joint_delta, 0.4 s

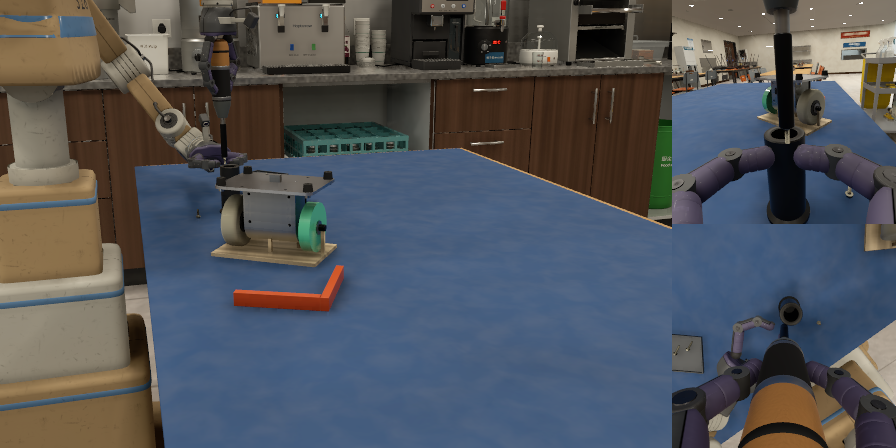R joints 119 -7 -113 93 -62 27 -35, 346 -28 1010, 0 0 -100, -69 -73 0, 30, tips 0 -23 146, 0 23 146. L joints 33 24 -86 68 6 40 127, 349 -22 853, 17 -99 0, -99 -17 -1, 13, tips 0 15 130, 0 -14 131. Torso joints 541. Base. Camera 149 -1477 1139, 27 92 -27, 96 -29 0

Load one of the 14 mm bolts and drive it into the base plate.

R488517556488433494818486t500525489i500465483 L500500500500500500500501t500500500i500500500 B500500500
